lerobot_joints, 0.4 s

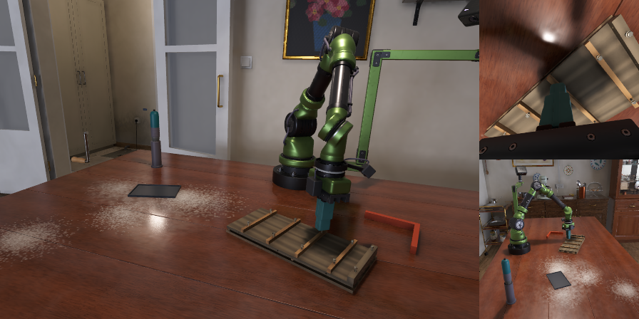R joints -39 32 -27 108 6 52 42, 392 116 48, 1 -1 -100, 82 58 0, 0. Camera 1030 119 371, -91 -30 -27, -32 95 3
{"j1.pos": -38.7, "j2.pos": 31.9, "j3.pos": -27.4, "j4.pos": 107.6, "j5.pos": 5.5, "j6.pos": 52.3, "j7.pos": 42.4, "grip.pos": 0}

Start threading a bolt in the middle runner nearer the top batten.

{"j1.pos": -47.2, "j2.pos": 35.0, "j3.pos": -38.5, "j4.pos": 107.5, "j5.pos": 13.6, "j6.pos": 55.5, "j7.pos": 79.5, "grip.pos": 0}
